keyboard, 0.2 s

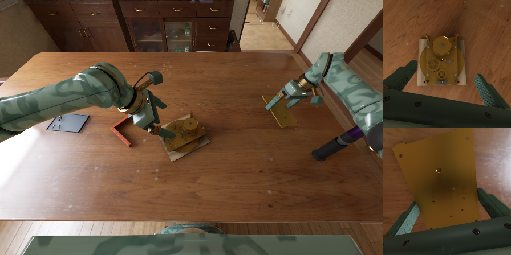R 382 479 446, -26 96 4, -93 -24 -27, 107. L -81 377 294, 49 84 23, 31 8 -95, 110. Base. Head 0 55. Camera 535, 0 82 57, 100 0 0

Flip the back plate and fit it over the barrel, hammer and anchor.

R> a36 r15 s10 k5 e4 j6 x10 L> d9 r18 i9 e4 l11
